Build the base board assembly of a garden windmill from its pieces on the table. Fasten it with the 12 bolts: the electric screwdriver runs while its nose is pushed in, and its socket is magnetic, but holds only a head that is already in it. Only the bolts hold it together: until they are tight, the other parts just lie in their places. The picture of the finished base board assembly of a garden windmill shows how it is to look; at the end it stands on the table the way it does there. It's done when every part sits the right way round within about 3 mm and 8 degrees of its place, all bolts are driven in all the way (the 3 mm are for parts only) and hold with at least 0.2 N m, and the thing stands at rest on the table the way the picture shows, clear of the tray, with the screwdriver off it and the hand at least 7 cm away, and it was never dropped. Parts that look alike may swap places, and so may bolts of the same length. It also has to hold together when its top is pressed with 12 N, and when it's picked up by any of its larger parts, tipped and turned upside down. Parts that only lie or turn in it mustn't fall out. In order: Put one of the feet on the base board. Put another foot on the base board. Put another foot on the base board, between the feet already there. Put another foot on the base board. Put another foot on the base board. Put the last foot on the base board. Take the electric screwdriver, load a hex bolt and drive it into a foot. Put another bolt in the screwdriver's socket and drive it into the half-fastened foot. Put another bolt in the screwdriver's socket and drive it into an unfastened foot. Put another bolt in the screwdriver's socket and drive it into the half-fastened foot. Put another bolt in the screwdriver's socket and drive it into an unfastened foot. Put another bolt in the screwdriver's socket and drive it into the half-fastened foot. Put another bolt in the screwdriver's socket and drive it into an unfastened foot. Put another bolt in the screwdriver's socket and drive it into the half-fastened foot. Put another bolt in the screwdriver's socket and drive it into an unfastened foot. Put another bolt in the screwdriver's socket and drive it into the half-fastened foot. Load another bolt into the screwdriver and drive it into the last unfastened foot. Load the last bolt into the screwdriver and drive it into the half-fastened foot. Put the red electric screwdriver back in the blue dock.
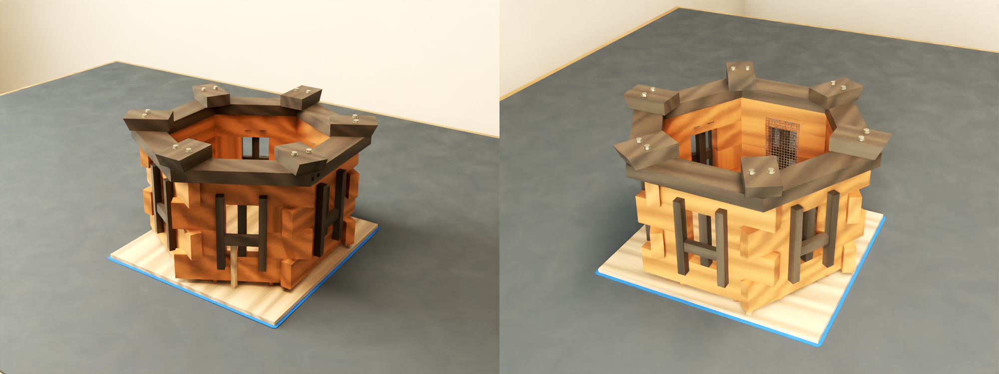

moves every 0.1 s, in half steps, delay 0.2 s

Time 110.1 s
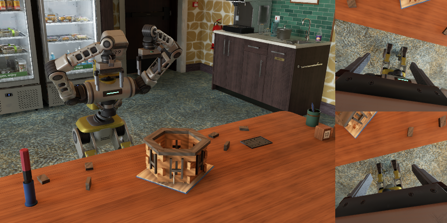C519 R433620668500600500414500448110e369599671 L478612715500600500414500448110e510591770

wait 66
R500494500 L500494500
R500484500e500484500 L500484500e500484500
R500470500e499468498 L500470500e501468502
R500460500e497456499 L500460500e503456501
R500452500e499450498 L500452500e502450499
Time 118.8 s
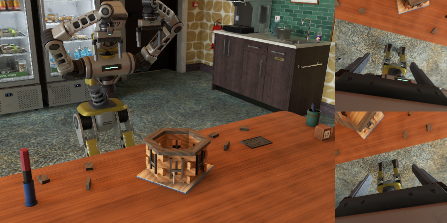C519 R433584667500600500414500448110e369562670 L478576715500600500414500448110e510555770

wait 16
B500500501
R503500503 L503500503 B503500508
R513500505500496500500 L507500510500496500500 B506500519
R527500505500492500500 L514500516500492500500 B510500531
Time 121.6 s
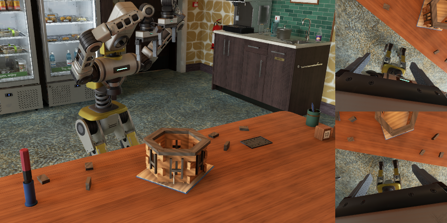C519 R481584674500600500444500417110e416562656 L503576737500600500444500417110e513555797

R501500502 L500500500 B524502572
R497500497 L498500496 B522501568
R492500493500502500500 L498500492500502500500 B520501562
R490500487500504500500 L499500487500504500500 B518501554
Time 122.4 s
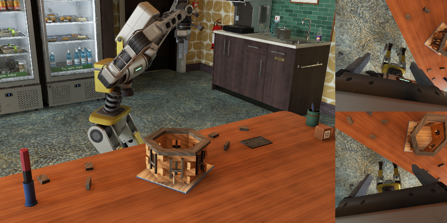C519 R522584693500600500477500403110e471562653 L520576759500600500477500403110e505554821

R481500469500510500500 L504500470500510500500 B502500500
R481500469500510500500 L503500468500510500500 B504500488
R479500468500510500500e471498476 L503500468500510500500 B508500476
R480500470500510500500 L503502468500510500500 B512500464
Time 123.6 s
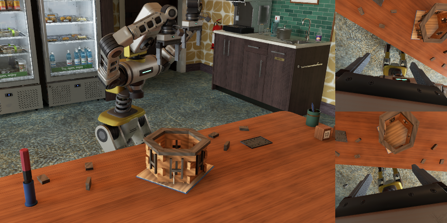C519 R501584649500600500431500427110e442563631 L532576708499600500432500427110e539553775

R501500502 L501500502 B523498429
R505500502500498500500 L503500505499498498500 B522499435
R511500504500496500500 L504500509499496498500 B520499442
R518500505500494500500 L508500514500494500500 B516499450
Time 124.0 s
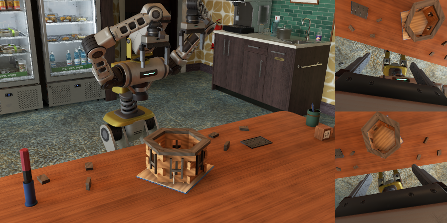C519 R486584633501600500416500445110e424563628 L530576682500600501416500445110e552553746

R520498506500494500500 L512500517500494500500 B513500459
R525498506500492500500 L513500518500492500500 B510500470
R532500507500492500500 L516500521500490500500 B506500482
R534500507500490500500 L517500523500490500500
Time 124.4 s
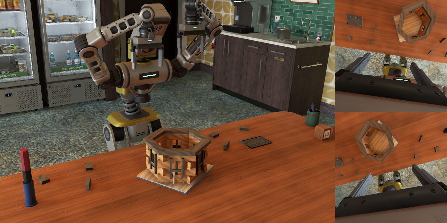C519 R480584625501600500411501454110e417562629 L529576670500600500411500454110e560553727

R530500508498490501500 L516498526500492500500
R526498508498492501500 L514498520500494500500
R515500504e516504497 L509500509500496500500
hold
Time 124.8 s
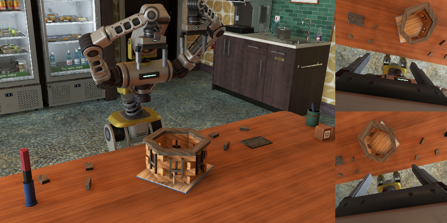C519 R486584626500600499414500449110e421561629 L532576673500600500414500450110e563554727

R502500499 L500500500
hold
R500500500
hold
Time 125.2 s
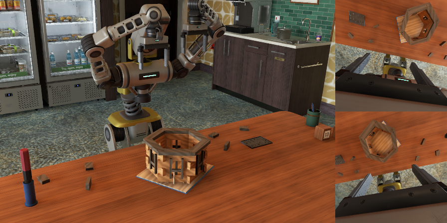C519 R487584626500600500414500448110e423562629 L533576673500600500414500449110e564554729

hold
hold
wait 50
R495506498500504500500 L504508500501498502500
R485514496500512500494e475494507 L509518500502498504496
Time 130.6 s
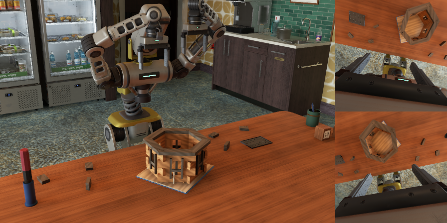C519 R487584626500600500414500448110e423562629 L533576673500600500414500449110e564554729

R470528492500522500500e451488514 L518536501503494505500
R451540489500532500494e434496510 L528554503504492509496
R437552483500544500500 L537570503506490513500
R428560478500552500495 L544582500508486514496
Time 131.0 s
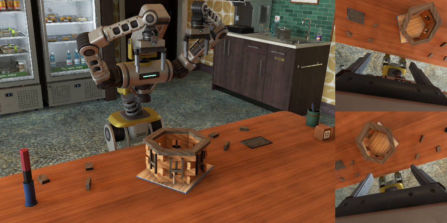C519 R482588625500600499409500459098e418561630 L536582674497600502416498446102e567557730

R423564476500554500500e416536499 L546588499509486516500
R419566478500554500494 L547590501509486516496
R419566478500556500500 L548588500509486516500e535548519
R421564477500556500494 L547586498508486514495
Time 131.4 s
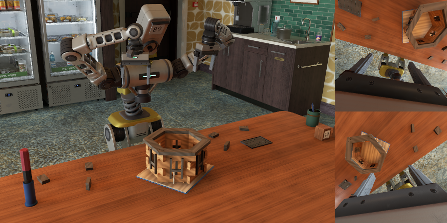C519 R466602620500600499400500498087e400566630 L545600674485599507422493438094e577567733

R422564479500554500500 L548586500508488514500
R422566479500554500494 L548588500511488515496
R422566479501554502500 L548590500511486515500
R422568479501554502494 L547590501510486513496e517540503
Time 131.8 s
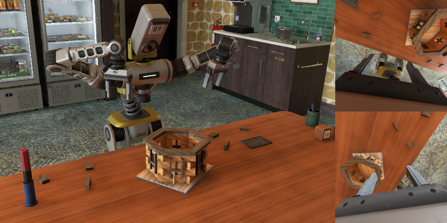C519 R448617615500600499408501539075e382579632 L556620674473595512430489429085e585578736

R423568480500556500500 L547588502510488513500
R422566479500556500495 L545588502510488513500
R424566478501554502500 L545590502512488512500
R424566478499554503495 L546590503512488512497
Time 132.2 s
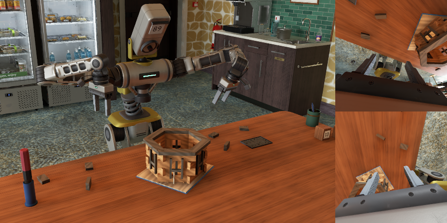C519 R431632611501600500433501574064e368596636 L566640674461590517439488422081e589588737

R422566479498554501500 L545590502513488514500e504536474
R422566479500554500500e471562551 L542588501515488513500
R422568479501554502500 L540590501514488511500
R422568479499556503500e476528553 L537592505514488511500
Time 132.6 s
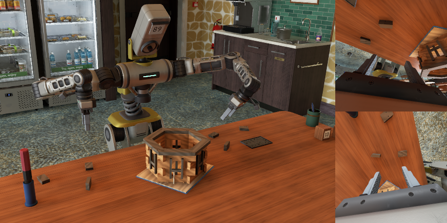C519 R414647606501600500469500595059e360615645 L577660674450584522448491415078e591598732

R424568478498554501500 L534592507514490511500
R424568478500554500503 L529590506513490509500
R426570479500554500500 L519582509510492508500
R427572481498554501494 L507572510508494507500
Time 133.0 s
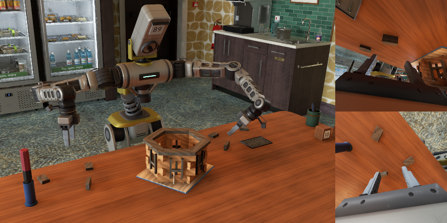C519 R396662601500600500511500599059e355623657 L585680675440576526456496410078e590609723

R427572481498556501500 L495554509506496504500
R428574482500554500500 L488538508
R435572483500550500500 L487524506502498499500
R447570485498542501500e503506501 L491514504
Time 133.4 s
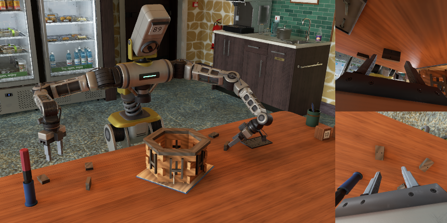C519 R380678597500600500552500586056e353626664 L585694677435571528460500408078e587621716

R462560489499530503500 L495504503500500500500
R476548491498520501500 L498502501
R489532494498510501500
R497518497e499488494
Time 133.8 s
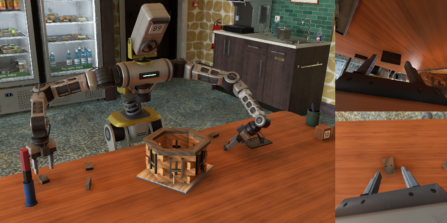C519 R369693595499600501574500567056e353626664 L583697678435571528460500408078e587622717

R500508500500500500500
hold
R500500500
hold
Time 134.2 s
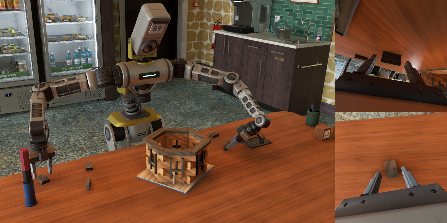C519 R368697594499600500576500565056e353624662 L584697678435571528460500408078e587622717

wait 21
L496506500498502501500
L494512501498504501495
L490514502
L491514504500502500500
L493510503500502500497
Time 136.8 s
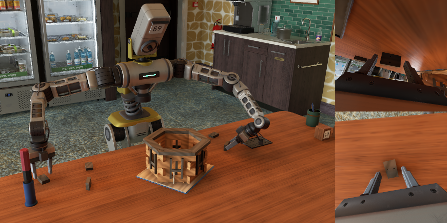C519 R368697594499600500576500565056e353624663 L583699678435571529459499409073e587623716

L495506503
hold
hold
L500500500500500500460
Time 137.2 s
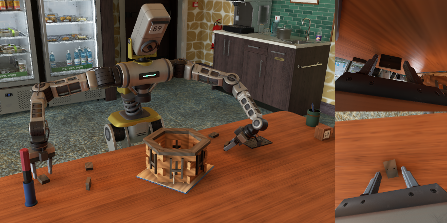C519 R368697594499600500576500565056e353624663 L581701679436571529458499409070e587624717

L500500500500500500460
L500500500500500500490
L500500500500500500490
L500500500500500500490
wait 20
L500494500
L500488500
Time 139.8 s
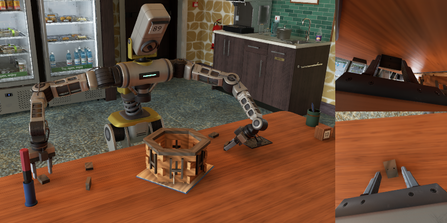C519 R368697594499600500576500565056e353624663 L581701679436571529458499409055e587624717

L499476498499500498500
L494464496497500495500
L486452489492500486500
L475442483486500480500
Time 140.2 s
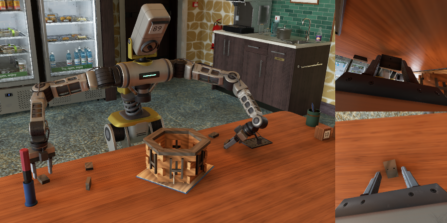C519 R368697594499600500576500565056e353624663 L581697679437572529458499409055e588622718

L464436475480500472500
L459434468476500463500
L454434466475502459500
L454432466474502457500
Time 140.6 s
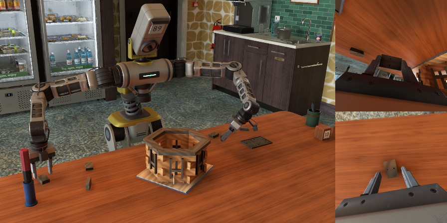C519 R368697594499600500576500565056e353624663 L574684674452586519457496410055e591610728

L453432464476502456500
L449434462476502458500
L447438461476502458500e483442473
L448438462476502456500
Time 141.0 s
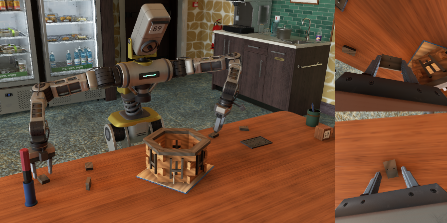C519 R368697594499600500576500565056e353624663 L564669666484599501454494411055e591599734

R500500500 L444440460476502456500
L441444457477500455500
L438456456477500455500
L437464454477502455500e419438401
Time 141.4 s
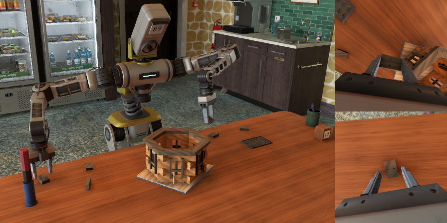C519 R368697594499600500576501565056e353625663 L552655657517597482450493414055e586586725

L438480456480500456500
L440498459481500458500
L447516467482502466500
L461528476487502475500
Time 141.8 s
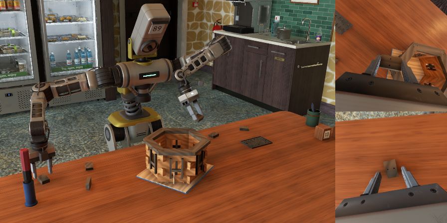C519 R368697594499600500576501565056e353624662 L538649648548581468448497415055e569573703

L478532486493500485500
L491530495497500493500
L497522499e485508487
L498514501
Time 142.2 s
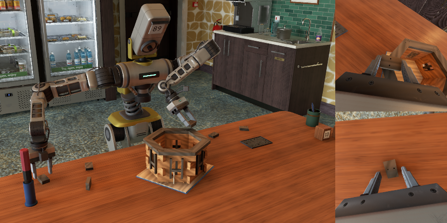C519 R368697594499600500576500565056e353624662 L531655643561569461447498415055e553575687

hold
hold
hold
hold
hold
